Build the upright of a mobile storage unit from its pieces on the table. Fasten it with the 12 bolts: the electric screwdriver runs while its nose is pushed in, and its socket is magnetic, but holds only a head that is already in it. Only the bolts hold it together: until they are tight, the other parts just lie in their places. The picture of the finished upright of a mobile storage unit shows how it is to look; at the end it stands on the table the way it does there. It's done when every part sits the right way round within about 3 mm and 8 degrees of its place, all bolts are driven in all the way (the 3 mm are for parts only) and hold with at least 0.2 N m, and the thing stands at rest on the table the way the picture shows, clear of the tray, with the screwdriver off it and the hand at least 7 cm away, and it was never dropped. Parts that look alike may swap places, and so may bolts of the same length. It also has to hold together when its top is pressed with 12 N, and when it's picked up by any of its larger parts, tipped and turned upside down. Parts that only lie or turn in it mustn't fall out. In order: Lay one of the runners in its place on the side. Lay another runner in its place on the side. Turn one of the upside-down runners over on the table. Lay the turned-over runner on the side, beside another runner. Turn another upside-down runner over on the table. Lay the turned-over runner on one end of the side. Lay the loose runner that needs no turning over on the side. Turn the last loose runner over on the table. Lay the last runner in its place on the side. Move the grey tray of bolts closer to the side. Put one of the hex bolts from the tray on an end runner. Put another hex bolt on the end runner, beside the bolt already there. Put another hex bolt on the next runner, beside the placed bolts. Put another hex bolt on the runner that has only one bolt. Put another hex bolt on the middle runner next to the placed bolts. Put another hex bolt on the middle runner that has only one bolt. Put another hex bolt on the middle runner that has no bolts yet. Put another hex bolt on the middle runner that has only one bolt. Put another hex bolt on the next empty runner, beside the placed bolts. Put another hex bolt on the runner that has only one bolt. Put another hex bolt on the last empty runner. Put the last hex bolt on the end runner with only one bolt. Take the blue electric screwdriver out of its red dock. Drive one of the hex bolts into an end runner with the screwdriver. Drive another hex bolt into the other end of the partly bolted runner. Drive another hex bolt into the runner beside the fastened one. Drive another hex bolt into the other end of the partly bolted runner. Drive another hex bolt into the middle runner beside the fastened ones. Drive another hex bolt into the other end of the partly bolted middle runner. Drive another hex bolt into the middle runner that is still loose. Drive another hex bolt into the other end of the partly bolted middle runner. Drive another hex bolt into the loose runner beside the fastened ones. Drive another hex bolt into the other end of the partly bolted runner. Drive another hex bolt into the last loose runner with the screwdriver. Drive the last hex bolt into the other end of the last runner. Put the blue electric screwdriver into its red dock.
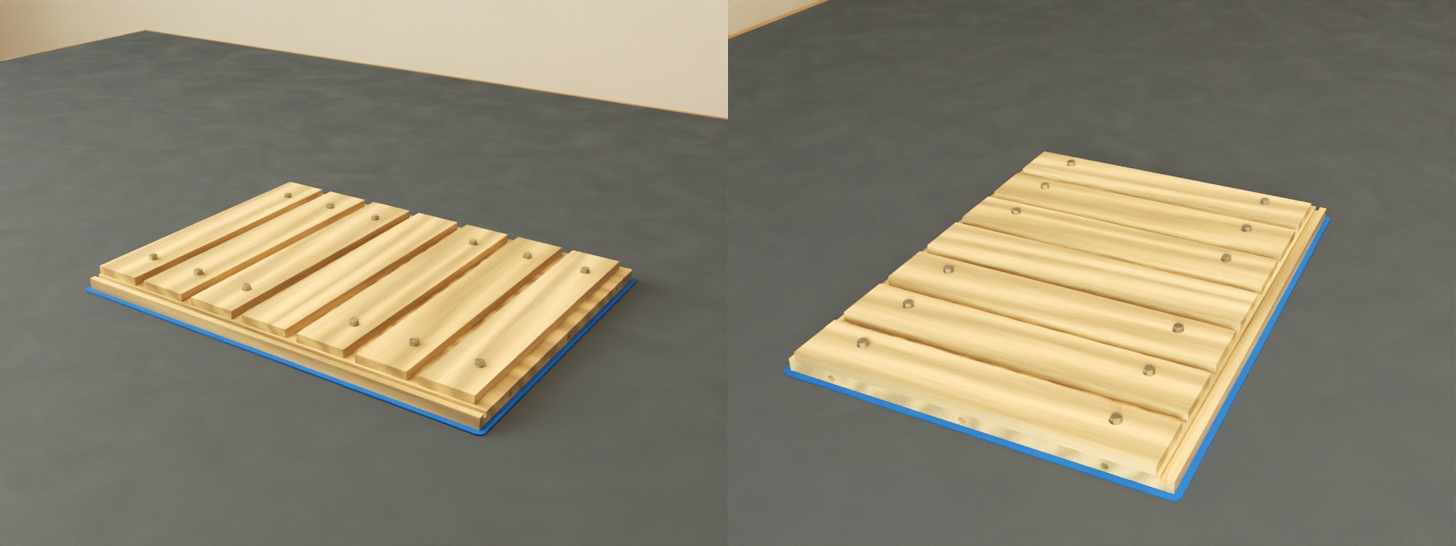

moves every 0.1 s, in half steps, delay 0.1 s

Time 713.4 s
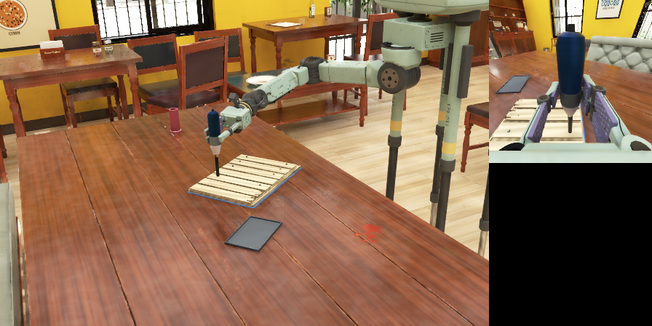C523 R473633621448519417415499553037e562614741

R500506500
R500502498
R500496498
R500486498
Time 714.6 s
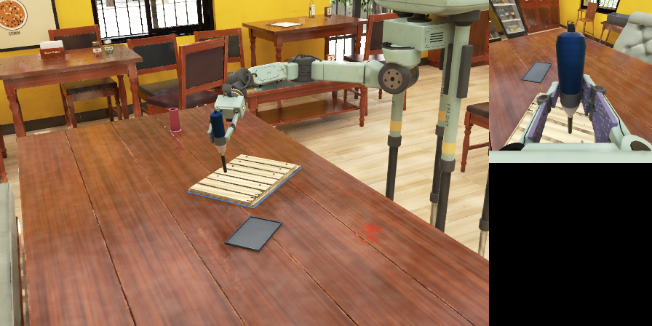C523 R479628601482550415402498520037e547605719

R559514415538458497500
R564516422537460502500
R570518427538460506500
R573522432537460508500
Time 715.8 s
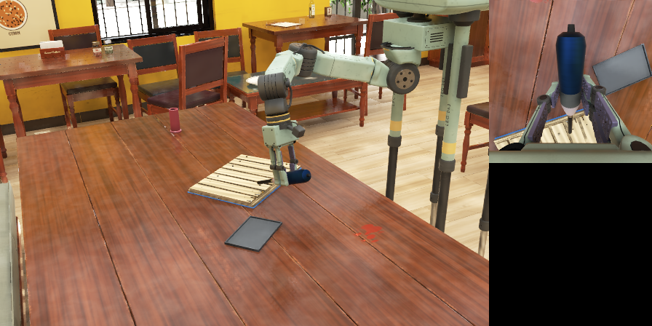C523 R526645563511598484425498433037e543585660

R552552503522468524500
R532546507517476519500
R518536508511482514500
R510520506506490507500
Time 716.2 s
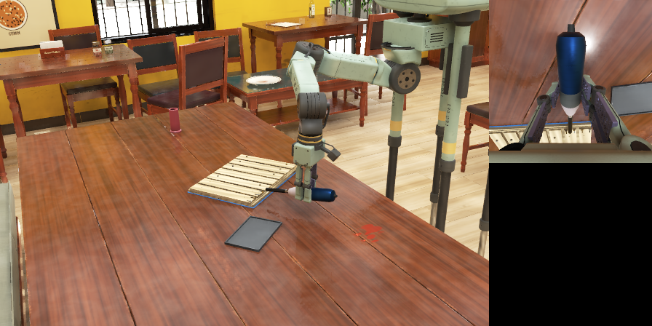C523 R538658563493600503446499416037e546584650

R503508503
R500502502500500500500
hold
hold
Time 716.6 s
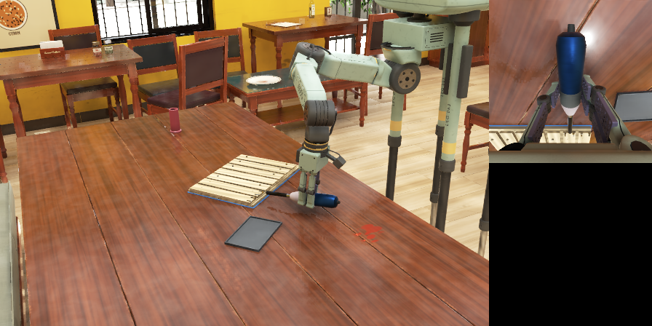C523 R539661564491599505448499415037e546584650

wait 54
R501496504
R500498510
R499500515
R498500517
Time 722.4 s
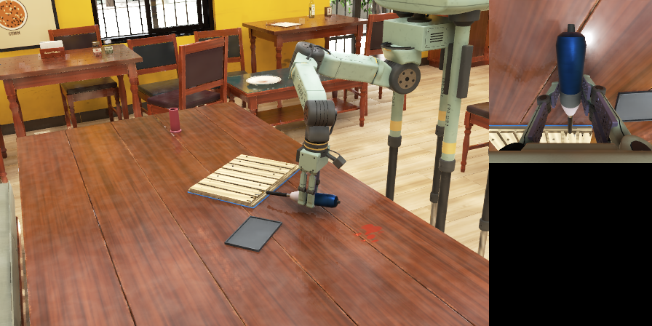C523 R539661565491599505448499415037e546584652

R497500515
R494500512
R492500508
R491500506
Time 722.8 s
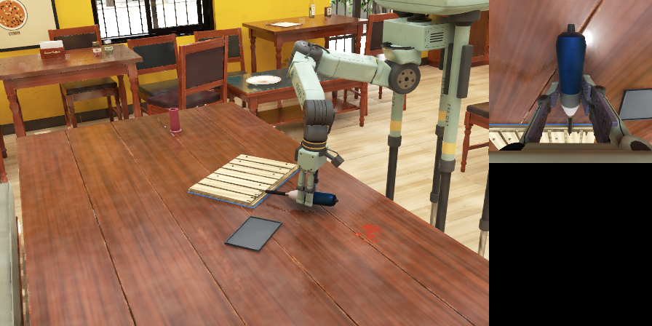C523 R538661568491599505448499415037e545584654

R493498504
R495498503
hold
hold
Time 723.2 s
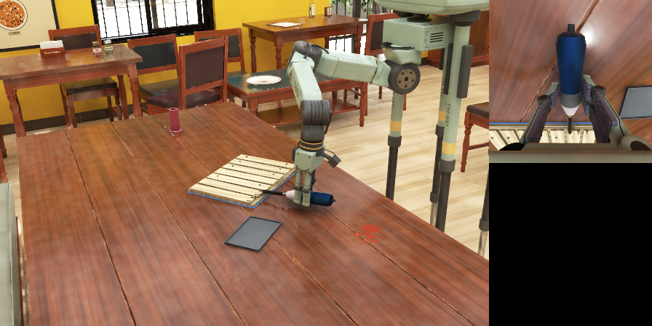C523 R536662569491600505448499415037e545584655

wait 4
R498498500
hold
R499500504e502492500
hold
R498498500
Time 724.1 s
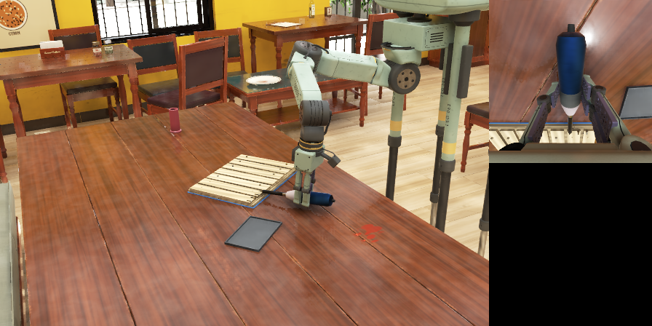C523 R536662569491600505448499415037e545583655

R496498499
R497500503
R499500504
R497500503
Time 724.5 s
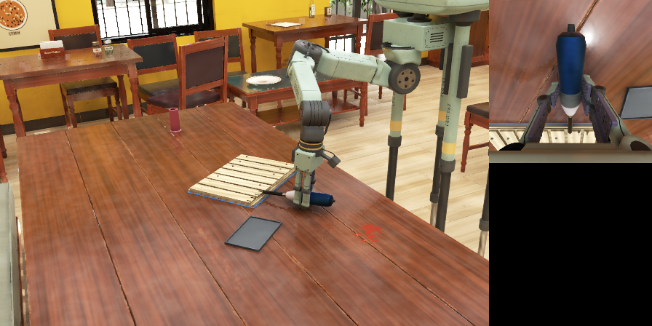C523 R536662570491599505448499415037e545583655

hold
R496500501
R495500503
R493500506
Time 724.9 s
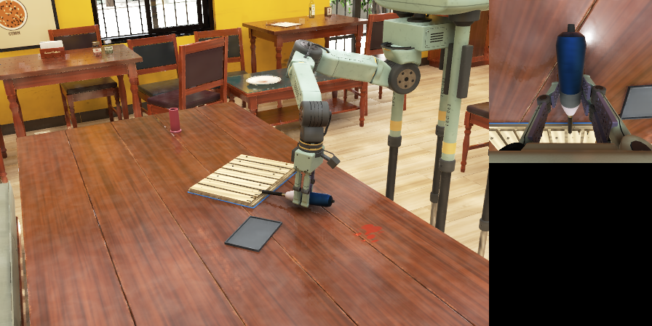C523 R536662569491599505448499415037e545583655

R491500506
hold
hold
hold
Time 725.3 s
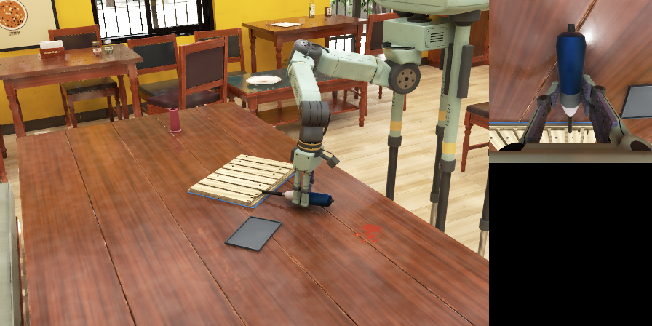C523 R536662570491599505448499415037e545583655

hold
hold
hold
hold
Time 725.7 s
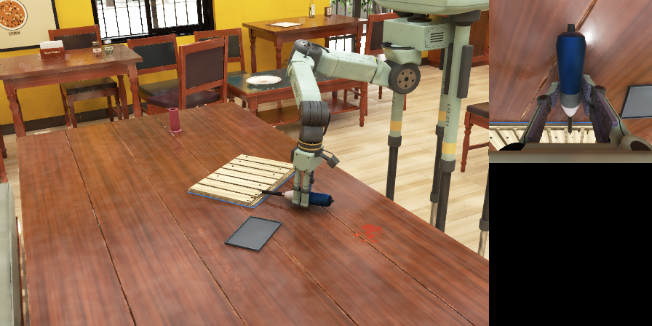C523 R535662570491599505448499415037e545583655

hold
hold
R495500503
R498498500
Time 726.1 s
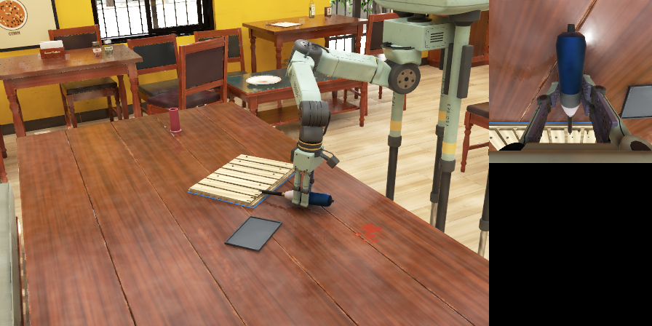C523 R535662570491599505448499415037e545583655

R500488498500502498500
R499478494497504495500
R493458487489512488500
R485438481483522479500
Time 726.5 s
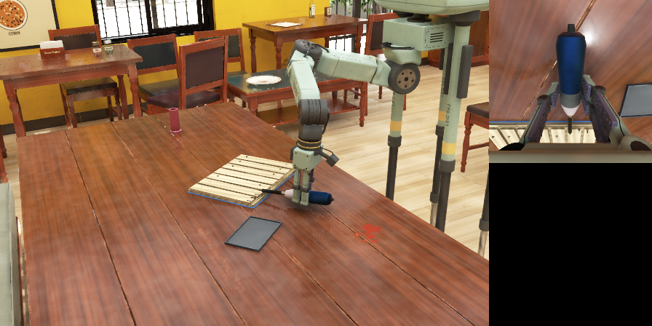C523 R535659569494600503446499416037e545583657

R470432478480530474500
R456434477475538471500
R445446482471542474500
R438454487468544478500
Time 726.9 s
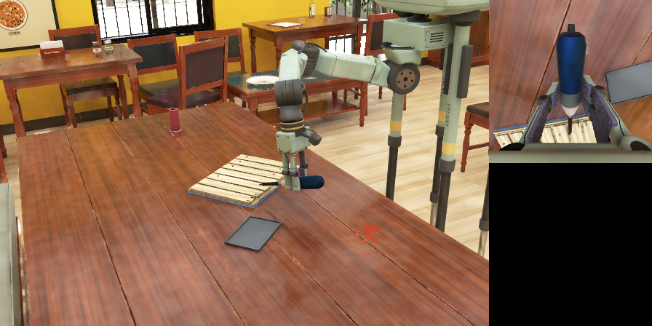C523 R528646564513598485426499432037e543585662

R436458498466544479500
R438460508465544481500
R438462514463546484500
R441464520462546488500
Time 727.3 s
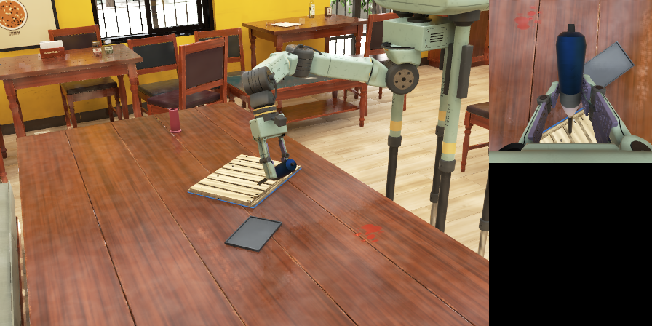C523 R514637564517588456408498462037e540590676

R444466525463544492500
R449466530462546494500
R459470534460546497500
R462474541459546501500
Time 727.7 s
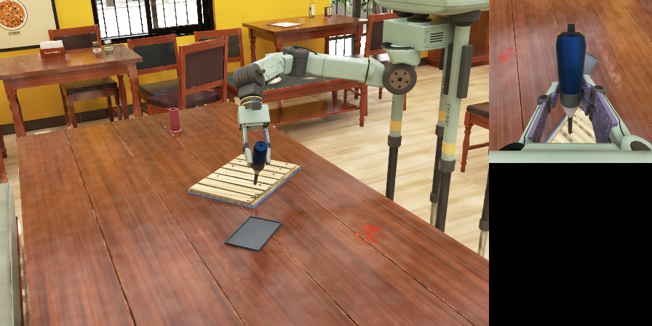C523 R502630570502571429400498496037e541593697

R471482544462540505500e526492595
R482490539468532505500
R493498530476524503500
R498502519484512502500
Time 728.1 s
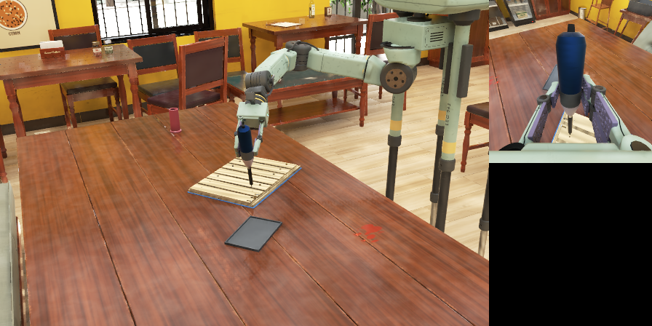C523 R496627578478549416403498525037e546590714

R500502508492504502500
hold
hold
hold
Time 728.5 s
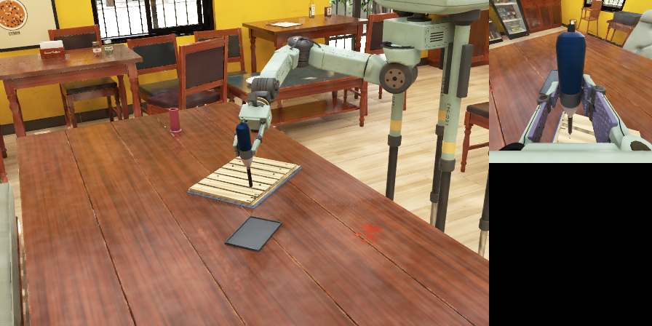C523 R496628580474545414404499528037e547590715

hold
hold
hold
hold
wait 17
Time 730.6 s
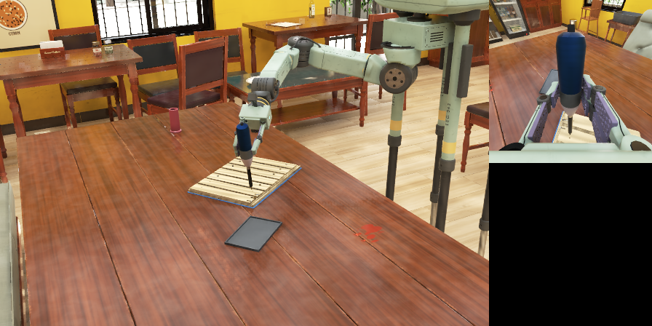C523 R496628580474545414404499528037e547589715

hold
hold
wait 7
R503500503498500500500
R504502507
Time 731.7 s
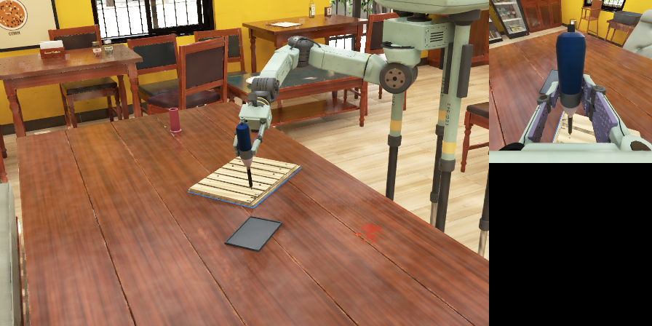C523 R496628580474545414404499528037e547590715

R502504510
R502506510
R502506508
R503504505
